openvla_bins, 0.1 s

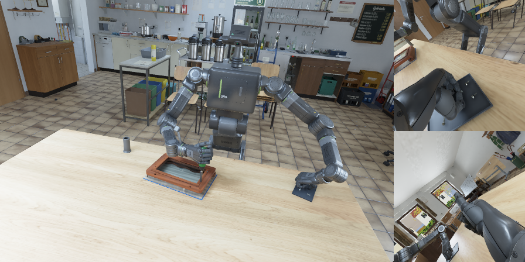R 89 85 1072, 99 -7 12, 14 29 -95, 0, tips 66 95 80, 22 43 73, 5 39 69, -11 36 68, -27 38 71. L 555 297 1237, 2 79 61, 77 38 -52, 0, tips 18 -39 103, 19 -54 105, 7 -43 71, -10 -40 63, -21 -39 57. Base. Camera 779, 7 -89 -45

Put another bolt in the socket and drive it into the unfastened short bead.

128 125 126 126 126 131 0 128 128 128 128 128 128 128 128 128 128 128 128 128 128 128 128 127 127 128 128 128 0 128 127 129 128 128 128 128 128 127 128 128 128 128 128 128 128 128 128
